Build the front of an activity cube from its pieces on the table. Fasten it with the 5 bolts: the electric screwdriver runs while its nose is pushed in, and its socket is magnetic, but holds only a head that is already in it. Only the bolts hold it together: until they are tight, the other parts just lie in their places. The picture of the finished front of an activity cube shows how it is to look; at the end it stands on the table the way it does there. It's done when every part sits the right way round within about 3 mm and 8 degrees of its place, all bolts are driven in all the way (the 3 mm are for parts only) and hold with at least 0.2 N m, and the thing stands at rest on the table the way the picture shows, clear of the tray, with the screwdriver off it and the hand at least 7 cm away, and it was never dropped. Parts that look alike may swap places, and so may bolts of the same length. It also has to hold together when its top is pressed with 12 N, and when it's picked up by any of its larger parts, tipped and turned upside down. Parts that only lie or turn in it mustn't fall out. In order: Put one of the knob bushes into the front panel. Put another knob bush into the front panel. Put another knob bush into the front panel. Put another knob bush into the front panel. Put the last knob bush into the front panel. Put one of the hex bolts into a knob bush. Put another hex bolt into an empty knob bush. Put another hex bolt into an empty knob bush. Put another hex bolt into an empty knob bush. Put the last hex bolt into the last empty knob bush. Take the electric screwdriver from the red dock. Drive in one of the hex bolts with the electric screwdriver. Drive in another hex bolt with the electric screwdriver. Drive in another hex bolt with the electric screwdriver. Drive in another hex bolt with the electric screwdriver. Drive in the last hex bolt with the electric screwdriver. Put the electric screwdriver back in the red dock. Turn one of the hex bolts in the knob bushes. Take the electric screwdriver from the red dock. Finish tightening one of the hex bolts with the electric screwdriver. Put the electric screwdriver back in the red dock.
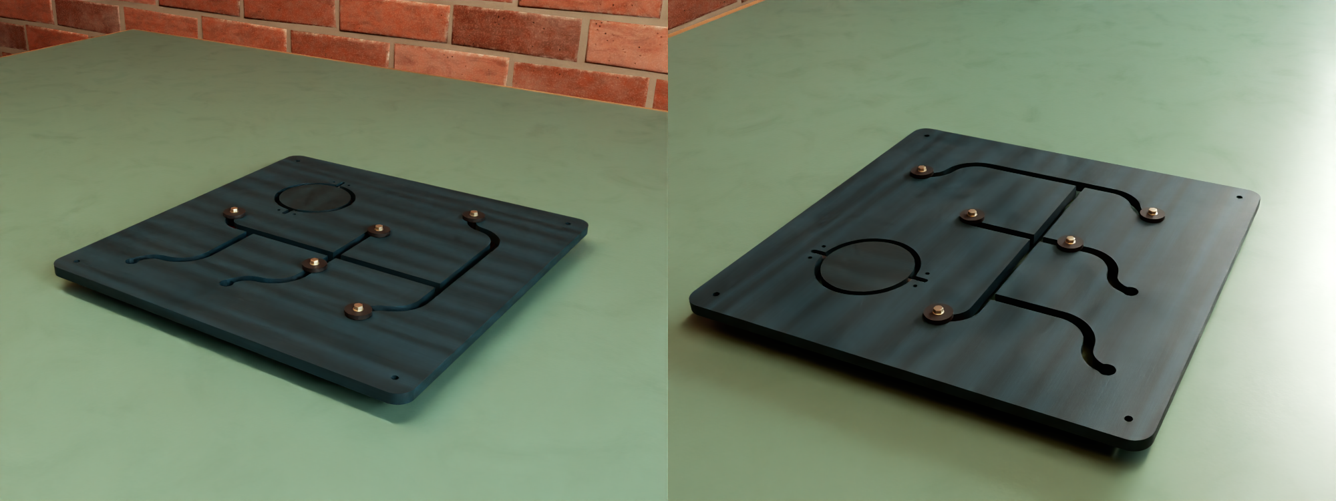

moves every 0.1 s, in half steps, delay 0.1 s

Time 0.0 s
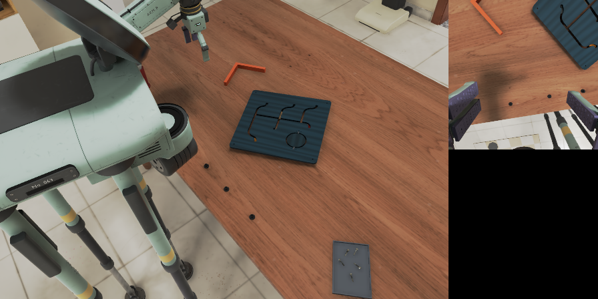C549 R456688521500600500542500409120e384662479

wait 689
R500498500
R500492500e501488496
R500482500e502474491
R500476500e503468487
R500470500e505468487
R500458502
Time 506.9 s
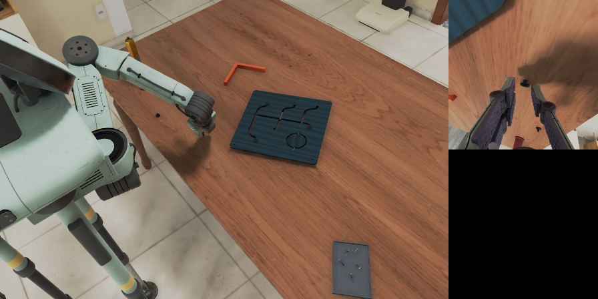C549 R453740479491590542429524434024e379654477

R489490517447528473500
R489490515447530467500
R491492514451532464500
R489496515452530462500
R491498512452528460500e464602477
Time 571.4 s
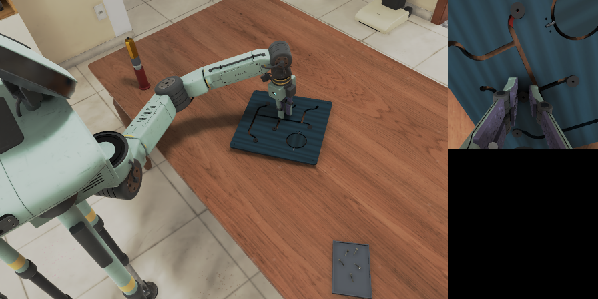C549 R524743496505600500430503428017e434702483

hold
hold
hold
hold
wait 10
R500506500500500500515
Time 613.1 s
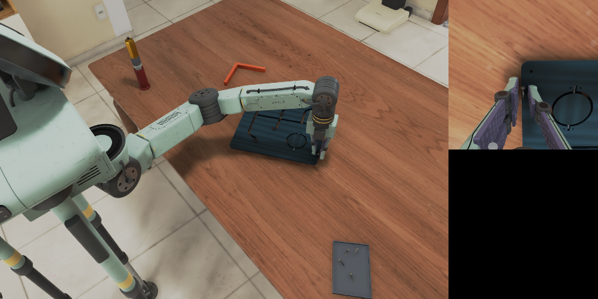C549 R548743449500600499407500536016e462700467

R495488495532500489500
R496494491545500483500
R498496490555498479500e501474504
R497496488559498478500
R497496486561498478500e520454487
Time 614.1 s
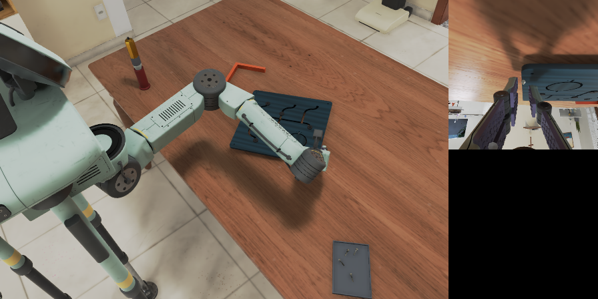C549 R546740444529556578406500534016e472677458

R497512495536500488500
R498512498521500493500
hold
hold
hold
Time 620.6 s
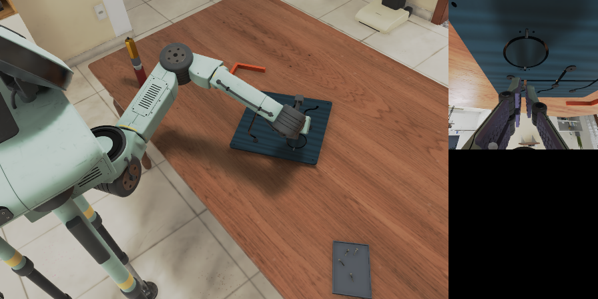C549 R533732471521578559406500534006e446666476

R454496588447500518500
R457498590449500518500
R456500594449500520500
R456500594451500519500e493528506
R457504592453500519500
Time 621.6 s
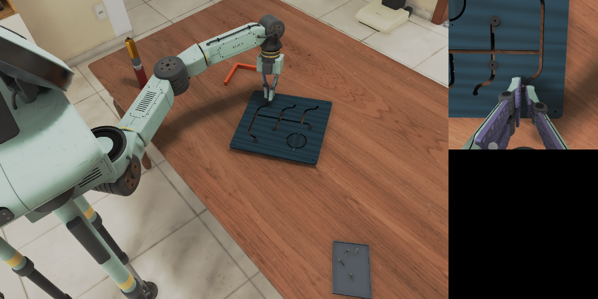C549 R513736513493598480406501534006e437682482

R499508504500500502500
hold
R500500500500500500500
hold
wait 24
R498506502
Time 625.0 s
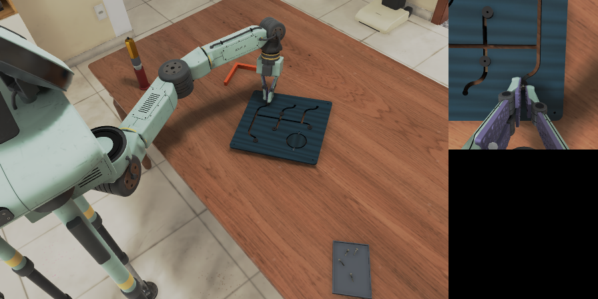C549 R512739515491597479406499534006e440684481

R500504500
R500504500
R500504500
R500504500
R500504500
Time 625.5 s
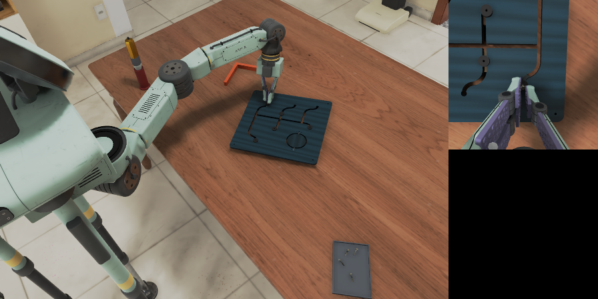C549 R512740515491597479406499534006e440685481

R500504500
R500504500
hold
R500504500
R500504500
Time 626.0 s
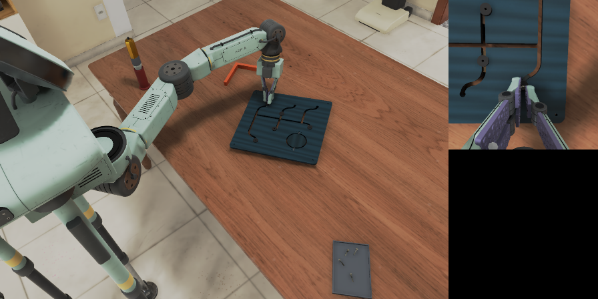C549 R512741515491597479406499534006e440685481

R500504500
R500504500
R500504500
R500504500
hold
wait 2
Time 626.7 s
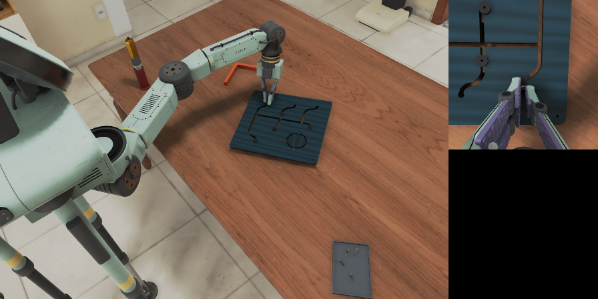C549 R512742515491597479406499534006e440686481

hold
Re520600487
hold
hold
hold
hold
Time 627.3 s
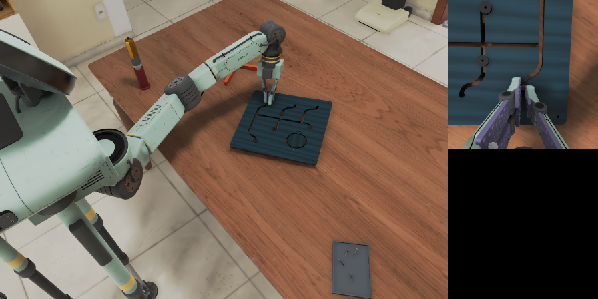C549 R512742515491597479406499534006e443698480

hold
hold
hold
hold
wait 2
R498500500500500500514
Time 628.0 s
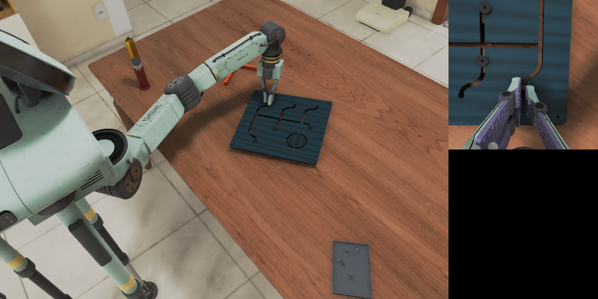C549 R512742515491597479406499534006e443698480

R498500500500500500508
hold
R502502500
hold
hold
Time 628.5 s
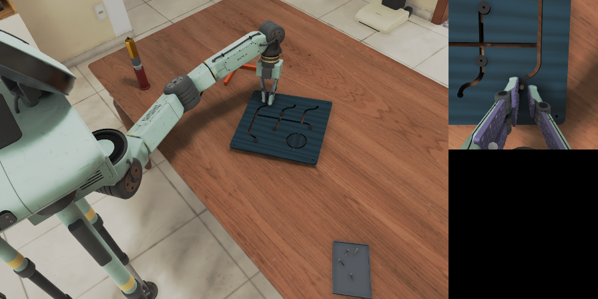C549 R512742515491597479406499534014e442698480

hold
hold
hold
hold
hold
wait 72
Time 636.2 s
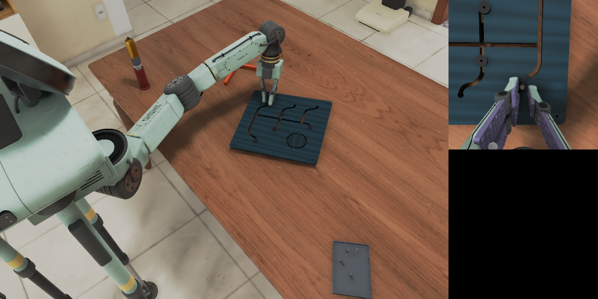C549 R512742515491597479406499534014e442698480

hold
hold
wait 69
R502494500
R502484498
R502474491500496500500e493480506
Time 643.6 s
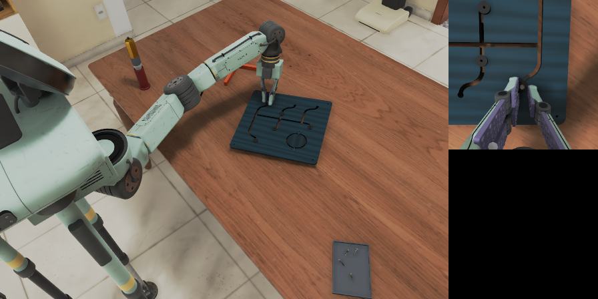C549 R512741515491597479406499534014e443698480

R505468478502486500504e482476510
R510470455502470500500e465482516
R516476425502452498500e447482520
R517494406502440500496e441482522
R522496399502436500500e452480515
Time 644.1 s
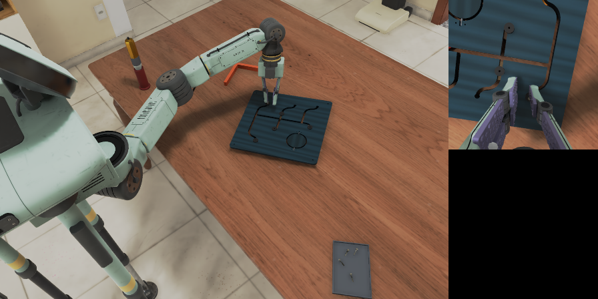C549 R515734503497598480400499508018e432692484

R521504395502434502500
R523502394502434500500e479506505
R525504392502434500500
R523500394500436500500e502500500
R523500394500436502500
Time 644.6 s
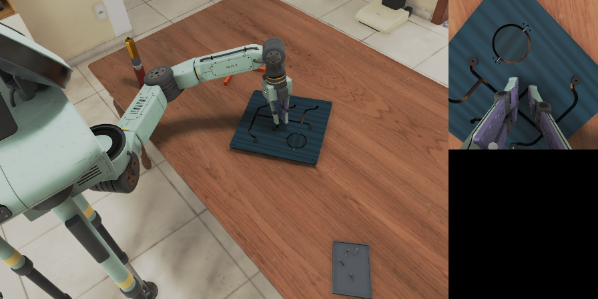C549 R520734478507599485410500456015e427692486

R522496399500436502500e525488494
R523496394500434502500
R524498396501436504500
R526498398501436504500e557478479
R526500398501436504500
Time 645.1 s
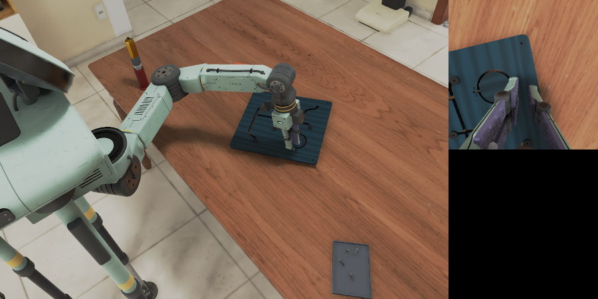C549 R527734447512599494455500411015e438688482

R525500396501434504500
R524500398501436504500e569480462
R524502398498436502500
R527500393498434502500
R527498393498436502500e579482441
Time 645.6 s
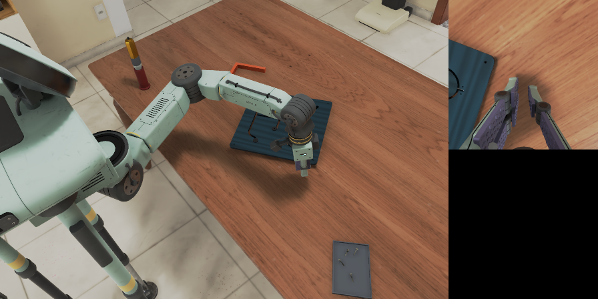C549 R534734420510599501514500401015e458684471

R525502394497436505500
R525502396497436503500
R527502393497434503500e569492425
R528500397498436502500
R528500399497436503500
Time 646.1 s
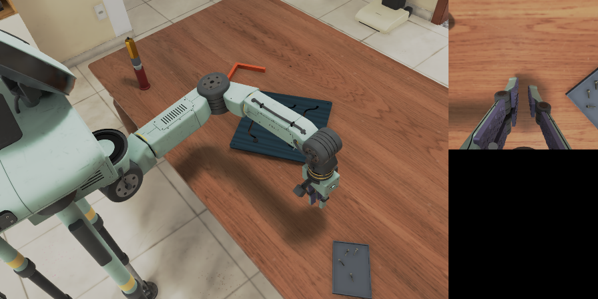C549 R540735394505600504562500422015e474681456

R529502401496436501500e551498419
R528500399496436501500
R528498399496436501500
R529500401496438499500e536498414
R528510407496440499500
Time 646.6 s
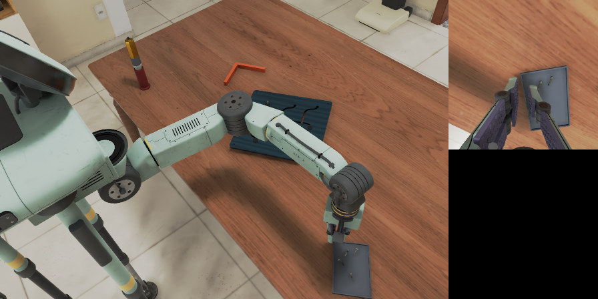C549 R548734364500600503597501476015e489681428

R524520415496444499500
R518534436498456498500
R512540462498476498500
R506534482498488498500
hold
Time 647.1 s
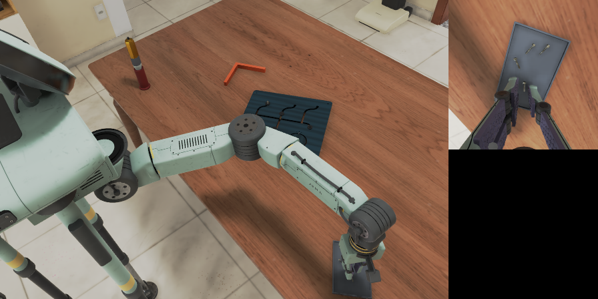C549 R553742347499600500599501514015e493685414

hold
hold
hold
hold
hold
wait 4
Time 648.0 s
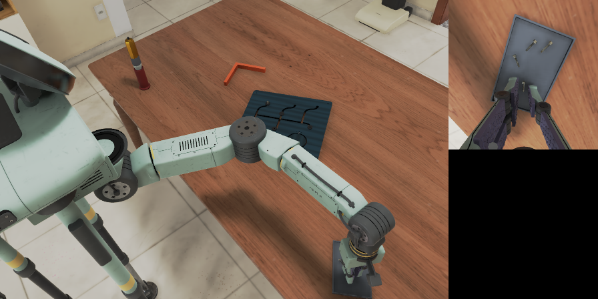C549 R553743347500600500599500514015e493685415

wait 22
R500500500500500500497
R502508500
R502520500502502500500
R502526500
R500524500
R500516500500500498500
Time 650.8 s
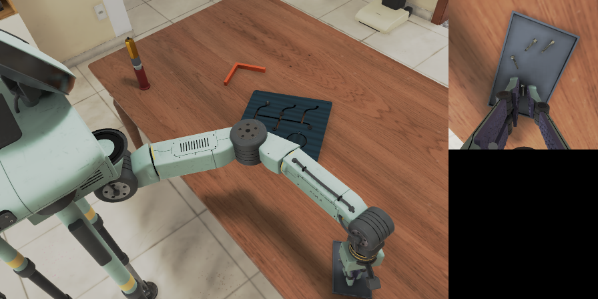C549 R554747347500600501599500513012e494687414

R500508500500500498488
hold
hold
hold
hold
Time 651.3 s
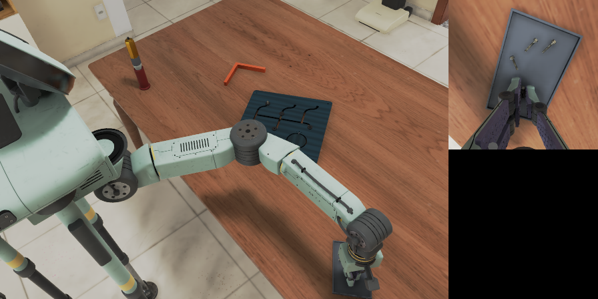C549 R554748347501600501599499513006e494688415

hold
hold
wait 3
Re500580492
hold
hold
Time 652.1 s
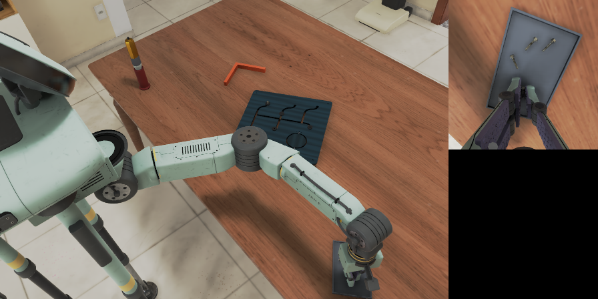C549 R553748347500600500599500513006e494694414

R500502502500500500500
hold
hold
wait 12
R500498500
R500492500
